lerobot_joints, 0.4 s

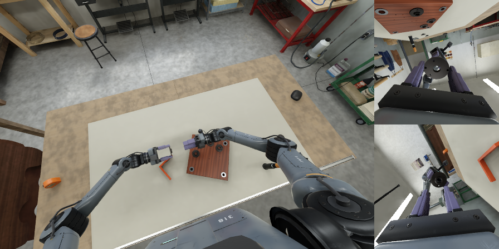R joints 26 35 -73 65 -27 58 -57, 370 -57 236, 0 100 0, -34 0 -94, 37. L joints 25 37 -68 72 -32 45 -14, 368 52 229, 0 -99 -15, 90 -6 42, 60. Torso joints 675. Base. Camera 213 -17 1023, 35 -11 -93, -30 -95 0
{"right_j1.pos": 26.3, "right_j2.pos": 34.7, "right_j3.pos": -73.2, "right_j4.pos": 65.0, "right_j5.pos": -26.6, "right_j6.pos": 58.0, "right_j7.pos": -56.8, "right_grip.pos": 40, "left_j1.pos": 24.6, "left_j2.pos": 36.9, "left_j3.pos": -68.4, "left_j4.pos": 71.9, "left_j5.pos": -32.5, "left_j6.pos": 45.0, "left_j7.pos": -13.9, "left_grip.pos": 63, "t1.pos": 675.3, "forward.pos": 0.0, "left.pos": 0.0, "turn_left.pos": 0.0}

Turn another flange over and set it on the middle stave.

{"right_j1.pos": 26.3, "right_j2.pos": 34.6, "right_j3.pos": -73.2, "right_j4.pos": 65.0, "right_j5.pos": -26.6, "right_j6.pos": 58.0, "right_j7.pos": -56.8, "right_grip.pos": 40, "left_j1.pos": 24.7, "left_j2.pos": 29.6, "left_j3.pos": -68.8, "left_j4.pos": 64.9, "left_j5.pos": -31.0, "left_j6.pos": 51.8, "left_j7.pos": -14.8, "left_grip.pos": 59, "t1.pos": 675.4, "forward.pos": 0.0, "left.pos": -0.3, "turn_left.pos": 0.0}
